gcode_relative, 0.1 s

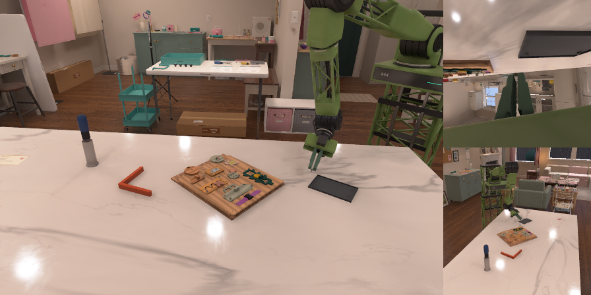R 805 36 52, 79 34 -51, -48 86 -16, 6. Base. Camera 1602 539 593, -54 -71 -45, -79 61 0

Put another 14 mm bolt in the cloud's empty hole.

G91 G1 X15.9 Y-10.6 Z0.0 A-1.4 B-2.1 C4.6 S0.1
